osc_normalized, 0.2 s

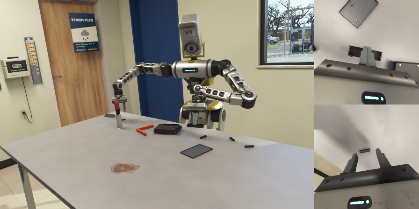R 244 -560 83, 0 0 -100, 80 -60 0, 54. L 379 138 96, 50 6 -86, 12 -99 0, 0. Base. Camera 1635 713 549, -81 -54 -23, -53 84 -9

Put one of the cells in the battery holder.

[-0.076, -0.007, -0.136, 0.007, -0.003, -0.008, 0.03, -0.095, -0.270, 0.010, 0.001, 0.000, 0.025, 1.00, 0.000, 0.000, 0.000]
